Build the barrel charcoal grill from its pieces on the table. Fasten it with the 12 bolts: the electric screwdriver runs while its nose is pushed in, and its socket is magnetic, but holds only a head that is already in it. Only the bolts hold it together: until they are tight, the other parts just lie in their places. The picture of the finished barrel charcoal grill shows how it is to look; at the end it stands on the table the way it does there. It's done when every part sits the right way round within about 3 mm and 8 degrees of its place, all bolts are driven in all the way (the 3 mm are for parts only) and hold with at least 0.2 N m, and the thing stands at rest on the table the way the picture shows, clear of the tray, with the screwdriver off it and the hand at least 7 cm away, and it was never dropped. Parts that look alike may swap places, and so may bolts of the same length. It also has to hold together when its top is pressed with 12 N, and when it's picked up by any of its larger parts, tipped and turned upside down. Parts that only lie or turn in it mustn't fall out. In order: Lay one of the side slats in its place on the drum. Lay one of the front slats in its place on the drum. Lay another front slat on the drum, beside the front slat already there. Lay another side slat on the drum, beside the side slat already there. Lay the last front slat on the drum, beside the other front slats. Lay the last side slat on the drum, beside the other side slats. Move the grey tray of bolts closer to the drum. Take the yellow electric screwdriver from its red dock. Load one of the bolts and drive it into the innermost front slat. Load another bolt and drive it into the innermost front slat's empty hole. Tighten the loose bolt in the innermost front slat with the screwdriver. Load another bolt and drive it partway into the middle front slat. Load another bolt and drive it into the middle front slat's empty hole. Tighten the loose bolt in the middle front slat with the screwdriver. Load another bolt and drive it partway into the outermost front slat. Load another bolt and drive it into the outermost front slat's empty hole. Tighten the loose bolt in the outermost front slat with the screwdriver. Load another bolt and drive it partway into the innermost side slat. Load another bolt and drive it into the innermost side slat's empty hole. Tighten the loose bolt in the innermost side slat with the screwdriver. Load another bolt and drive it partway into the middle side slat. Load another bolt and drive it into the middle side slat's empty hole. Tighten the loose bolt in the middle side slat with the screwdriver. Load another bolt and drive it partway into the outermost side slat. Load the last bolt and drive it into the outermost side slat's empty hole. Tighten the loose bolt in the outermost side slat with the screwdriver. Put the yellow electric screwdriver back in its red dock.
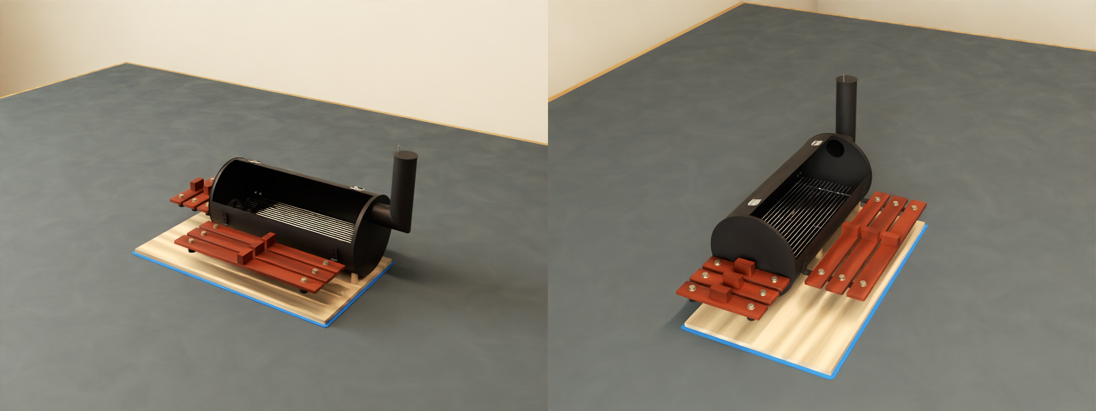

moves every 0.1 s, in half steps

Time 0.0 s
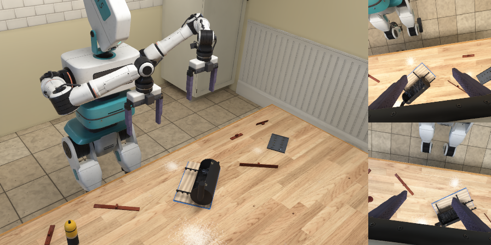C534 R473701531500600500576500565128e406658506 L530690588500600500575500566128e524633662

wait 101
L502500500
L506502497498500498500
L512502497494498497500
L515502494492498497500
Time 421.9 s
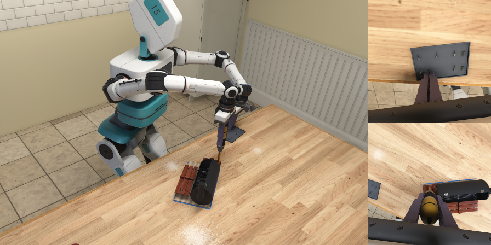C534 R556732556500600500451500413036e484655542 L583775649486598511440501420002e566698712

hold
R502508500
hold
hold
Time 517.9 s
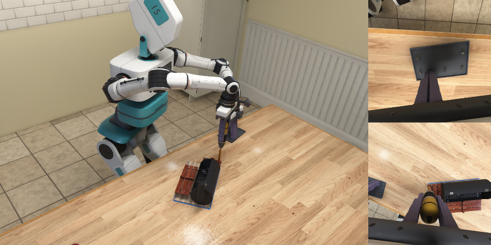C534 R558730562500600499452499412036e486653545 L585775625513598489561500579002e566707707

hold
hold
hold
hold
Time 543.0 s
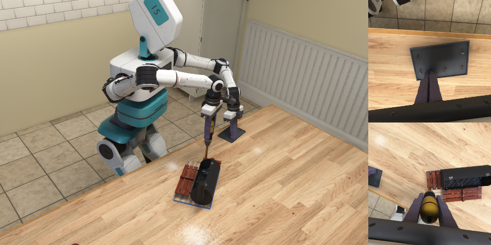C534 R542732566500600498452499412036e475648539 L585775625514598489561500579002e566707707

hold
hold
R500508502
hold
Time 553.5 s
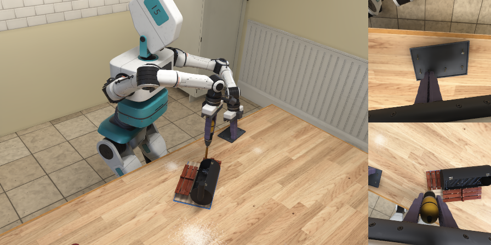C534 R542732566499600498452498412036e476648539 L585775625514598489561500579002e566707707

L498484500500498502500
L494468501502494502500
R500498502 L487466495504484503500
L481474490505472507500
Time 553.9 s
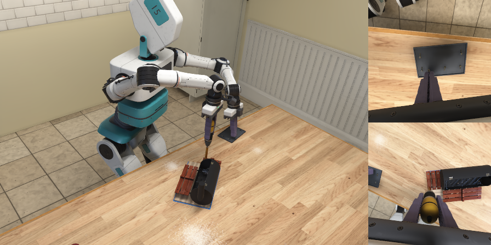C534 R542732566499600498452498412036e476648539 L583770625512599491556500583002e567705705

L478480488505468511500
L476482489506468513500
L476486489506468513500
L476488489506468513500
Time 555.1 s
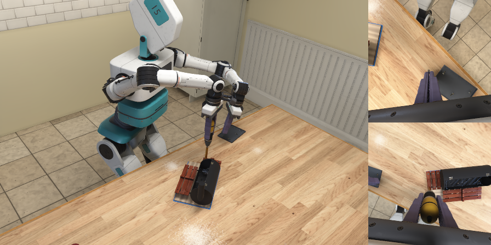C534 R542732566499600498452498412036e475648539 L569760617481598498490500599002e568705691

R500482504 L478488486496470519500
R501466510 L480488484494470519500
R504446530e496476521 L480486484494472519500
R503436546 L478488485492472517500
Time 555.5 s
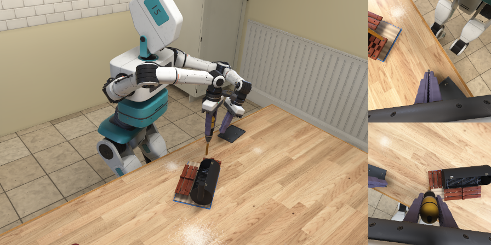C534 R543725569500600500452500412036e475645541 L564757613467594488465500594002e567707693

R499434561 L478486485492470517500
R496438565 L478482485490472519500
R498442567 L478484483488472520500
R500446566 L478486481488472518500
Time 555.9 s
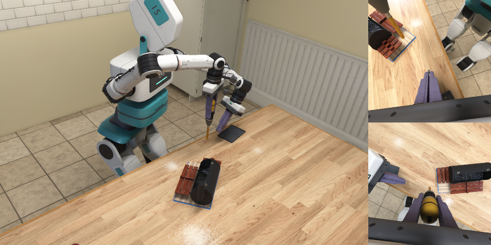C534 R542713581500600499452499412036e476639550 L560754610460588475447500585002e566710698

R501454562 L478486481488472518500
R500468550 L479484478486474518500
R501494528 L479486478484474516500
R499514508 L478486481482474516500
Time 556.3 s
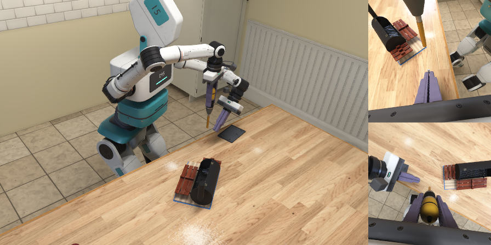C534 R543705594500600499452499412036e478636556 L554750605456578455429500570002e564714705

R498514500 L477488479482474516500e485518544
L479492476482474514500
L479494476480476515500
L479494476480478515500
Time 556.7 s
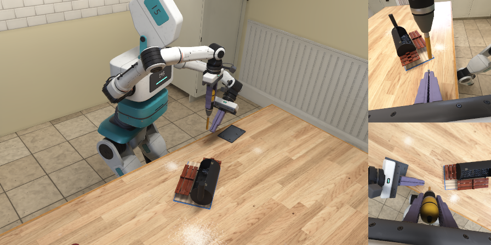C534 R543707594500600499452499412036e479637556 L550748600458565437416500555002e561719714

L482496482481484510500
L487498490487490508500
L493498495
hold
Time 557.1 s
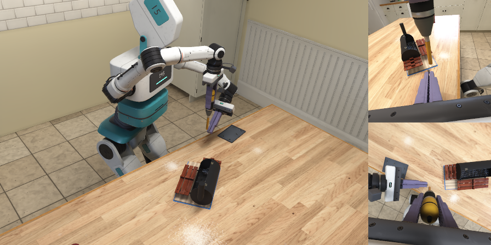C534 R543707594500600499452499412036e479637556 L547748597461556427412499547002e558723718

hold
hold
hold
hold
hold
hold
R500498500
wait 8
R502498502
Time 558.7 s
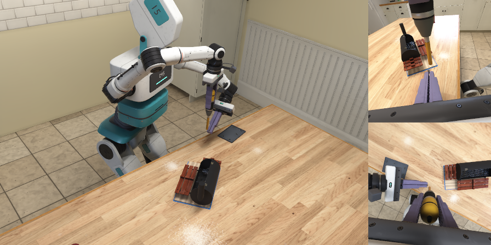C534 R543707594500600499452499412036e479637556 L547748597460556427412499547002e558722718

R509498505
R515500508
R515504508
R513508507
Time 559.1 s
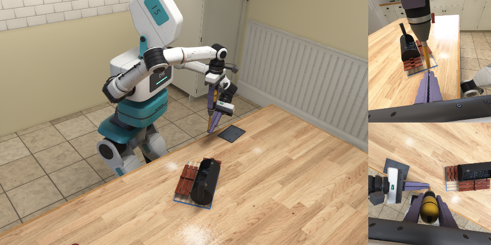C534 R546708595500600499452499412036e481638558 L547748597460556427412499547002e558722718

R506506503 L500498500
R502504502
R500504502
R500504502
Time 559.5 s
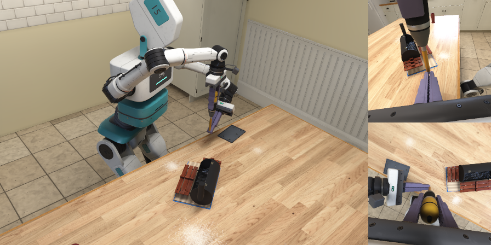C534 R546710596500600499452499412036e482639558 L547748597460556427412499547002e558722718

R498502500
hold
hold
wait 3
R500500498
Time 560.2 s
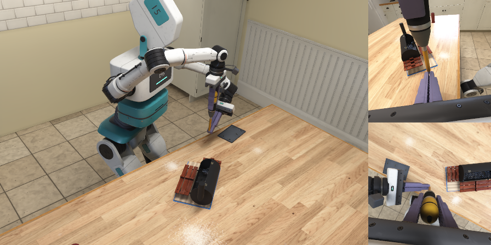C534 R546710596500600499452499412036e482639558 L547748597460556428412499547002e558722718

R500500496
R500500496 L500498500498500500500
R500500496 L498498500492500503500
L498498498483500510500
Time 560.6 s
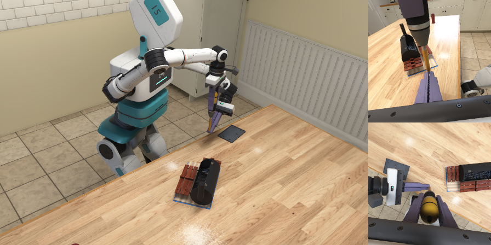C534 R546710595500600500452500412036e482639557 L547748597460555426412500547002e557723719

L498500496473500513500
R502500502 L498500496472500515500
L498500496477500513500
L498498498
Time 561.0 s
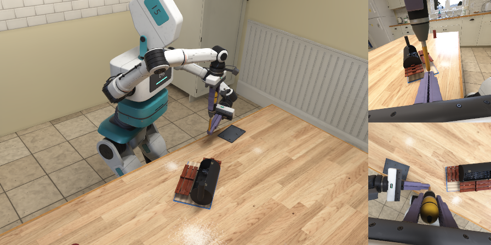C534 R546710595500600499452499412036e482639558 L547748596455535418412499547002e552731722

L498498500498500500500
hold
hold
R502500500 L500498500500500500509
hold
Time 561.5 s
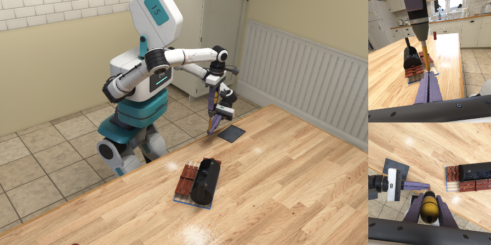C534 R546710595499600499452499412036e482639558 L547748596456535417412499547002e551731722

hold
hold
hold
L498500500498500500509
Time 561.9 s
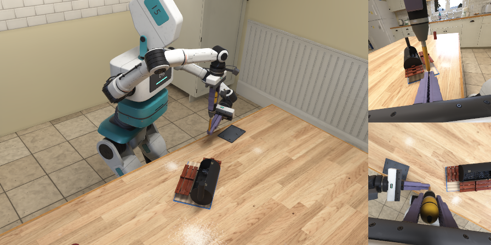C534 R546710595499600499452499412036e482639558 L547748596456535417412500547003e551731722

hold
hold
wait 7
R502502500
R500504500
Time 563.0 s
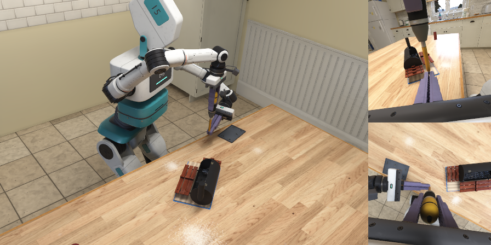C534 R546711595499600499452499412036e482639558 L547748596456534417412500547003e551732722

Re496496502
R502500500
L500496500
hold
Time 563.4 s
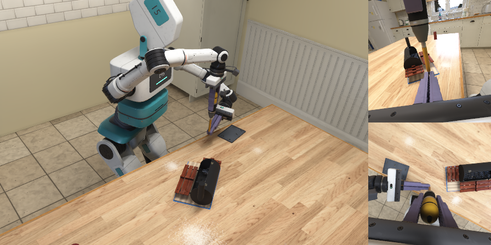C534 R546711595499600499452499412036e482639558 L547748596456535417412500547003e551732722

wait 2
R500502500
R500504500 L498498500493500505500
L498496498481500510500
L498496496474502515500
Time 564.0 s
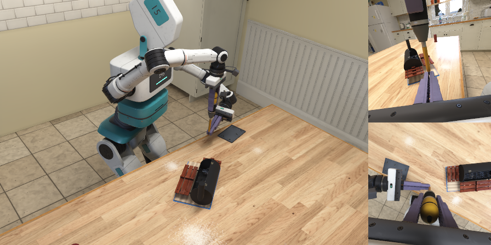C534 R546711595499600499452499412036e482639558 L546748596455528415412499547003e549734722

L498496496472502515500
R500504500 L498494496473500513500
R500506500 L498492498477498513500
R500508500 L498494498481500510500
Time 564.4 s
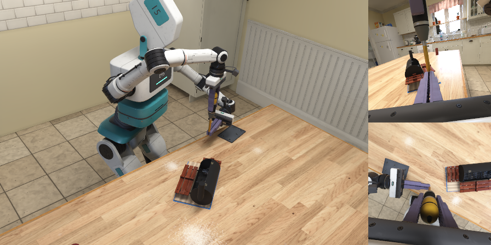C534 R546712595500600499452499412036e482639558 L546748595453507412412499547003e542743721

L498496498485500508500
R500506500
R500506500
L498494500498500500500
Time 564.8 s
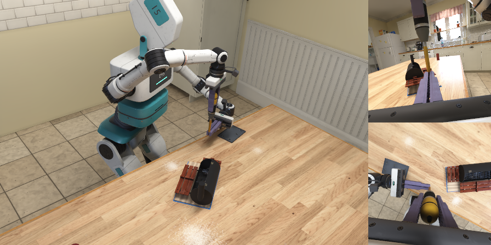C534 R546712595500600499452499412036e482639558 L546748595453500412412499547003e540746719

hold
R500502500
R500498500 L500496500
R500496500
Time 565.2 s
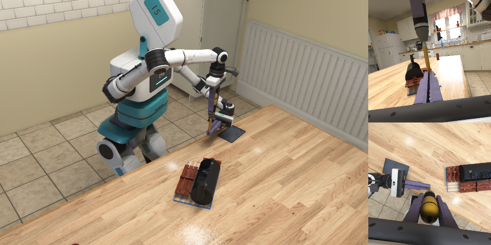C534 R546712595500600500452499412036e482639558 L546748595453500412412499547003e540746719

hold
hold
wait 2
L498498500500500500514
hold
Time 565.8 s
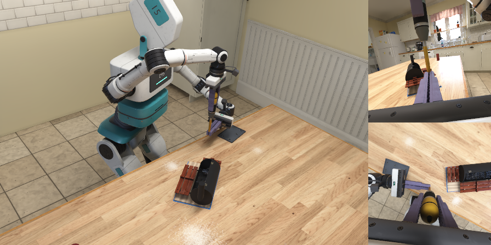C534 R546711595500600499452499412036e482639558 L546748595453500412412499547002e540746719

L500498500
R500500500 L502500500498500500500
hold
hold
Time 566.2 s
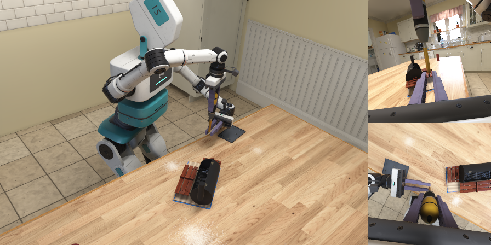C534 R546712595500600499452499412036e482639558 L546748595453499412412499547016e540746719

hold
hold
L498500500
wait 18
R498494500
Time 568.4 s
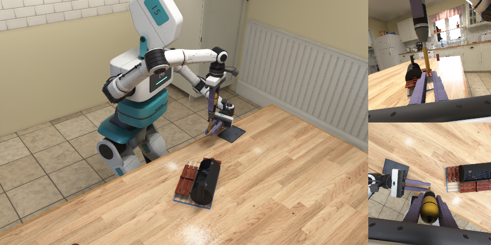C534 R546712595500600499452499412036e482639558 L546748595453499412412499547016e540746719

R498484500
R498474498
R497468494
R486472486 L502500502504502498500
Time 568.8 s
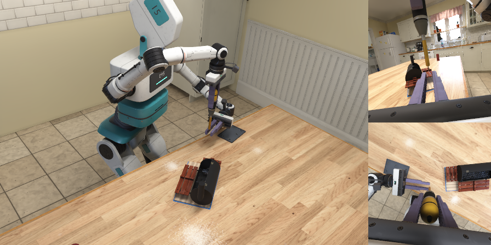C534 R545706594500600499452499412036e481638558 L546748595453500412412499547016e540746719

R470486471 L507502507509506495500
R453502459 L512506513515510492500
R436514453e441490449 L514508516521514487500
R427522446 L516510518524516483500
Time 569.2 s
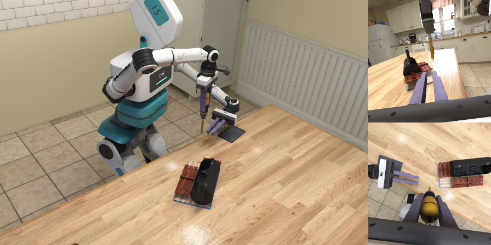C534 R534708585501600499452500412036e471636549 L549749598446515417416500555016e546741719

R426526438 L517510520524518483500
R441530429 L517510522524520483500
R468534421e456522453 L517510522524522481500
R492536414 L519512522522522481500
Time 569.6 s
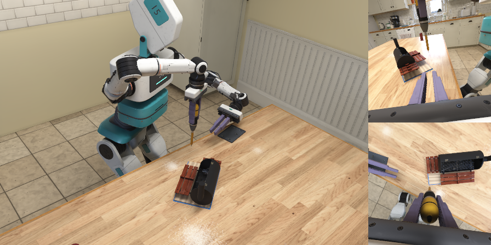C534 R524715571501600500452500412036e458639536 L552751602439534429424500565016e554732714

R509532410 L517514522520522481500
R518528415 L517514522520522480500
R518528429 L519512522517524478500
R514528450 L519510524517524478500
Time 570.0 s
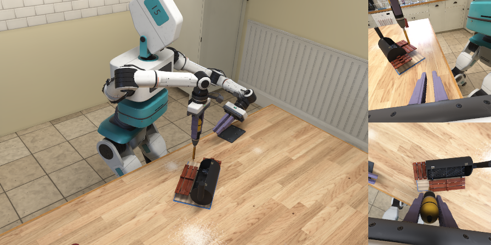C534 R526722553500600500452500412036e456646529 L556754607434553446437500577016e560725706

R509530473 L519510522515524478500
R503526490 L521510522515524478500
L523512521514524478500
L523510521511524476500
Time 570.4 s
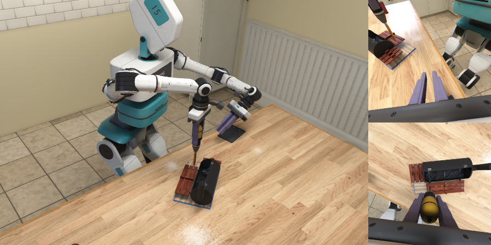C534 R527727549500600499452499412036e457649528 L561757612437570467454500589016e564719699

L521510524511524476500
L519510522511524476493
L520512520509526477500
L522512519507526475500
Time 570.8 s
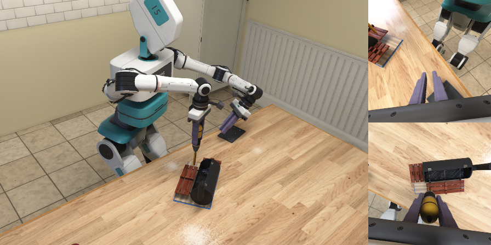C534 R527727549500600499452499412036e457649528 L565759616445581482469500595016e566713693

R500498500 L524512519505526475500
L524510519505526477500
L524510517503526477500
L524510517503526475500
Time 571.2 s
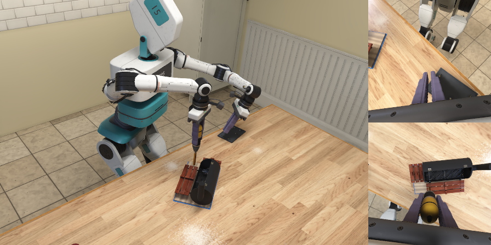C534 R527727549500600499452499412036e457649528 L570761620458591495489500599009e567710691

L526508519501526476500
L526508519499526476500
L524510519499526478500
L524510517497528478500
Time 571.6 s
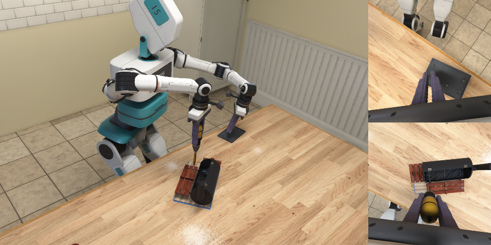C534 R527727549500600499452499412036e457649528 L576764625477597503512500599009e567708693

L526508513495528478500
L526508513495528478500
L526508513495528478500
L526506515494528481500
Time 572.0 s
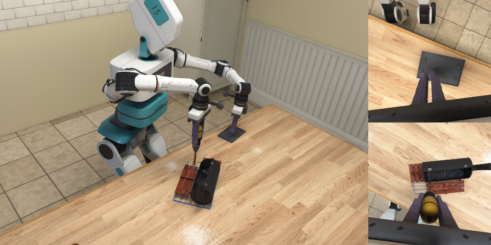C534 R527727549500600499452499412036e457649528 L581765628492600502531500595009e567707698

L526504515492528481500
L526506515492530483500
L526508515492530483500
L526508515490530485500
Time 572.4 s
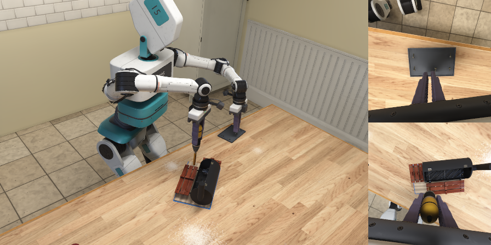C534 R527727549500600499452499412036e457649528 L588767632507600495554500584009e566707706

L524510513490530487500
L519514510493526489500
L511518507495516495500
L505514505498508498500
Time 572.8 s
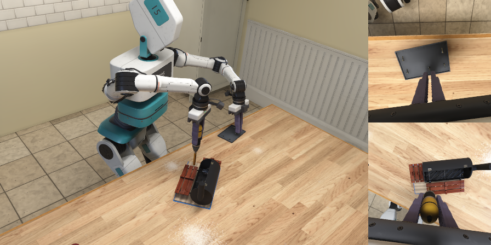C534 R527727549500600499452499412036e457649528 L591770634512599489567500574009e565708713

L502508504
hold
hold
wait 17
R500498500
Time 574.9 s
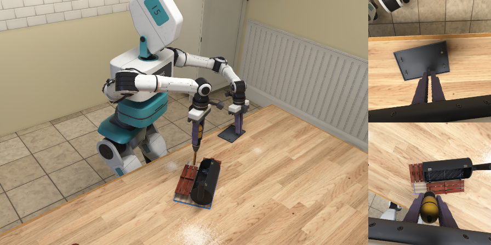C534 R527727549500600499452499412036e457649528 L592771634512599488568500574009e564708714

R506502497 L500504500
R511504495 L500510500
R511506495 L500512500
R507508495 L500510500
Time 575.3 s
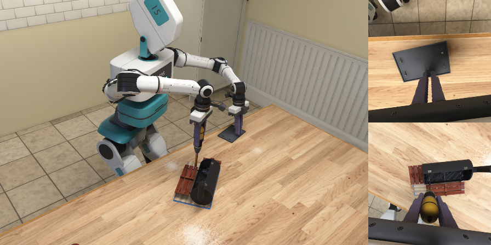C534 R530729548500600499452499412036e459649528 L592773634512599488568500574009e564709714

L500506500
hold
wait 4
R498498500
hold
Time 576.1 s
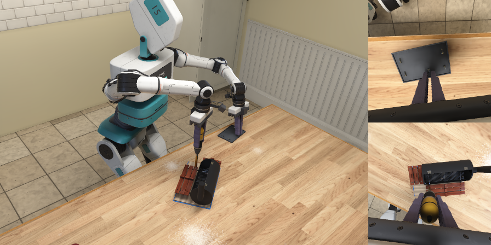C534 R529730548500600499452499412036e459650528 L592773634512599488568500574009e564709714

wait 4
R500498500
R500500500 L500504502
R500504500 L500508502
R500504500 L500508502
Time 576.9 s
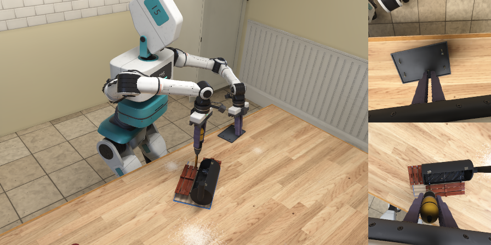C534 R529731548500600499452499412036e459650527 L592774634512599489568500574009e564709714

L498506500
L498506500
L498506500
L500504500
hold
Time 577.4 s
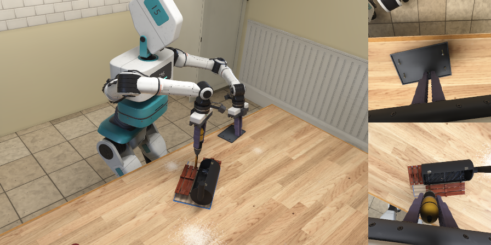C534 R529731548500600499452499412036e459650527 L592775634512599488568500574009e564710714

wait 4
L500504500500500500491
R502500502
R500502502
R500504500
R498502498
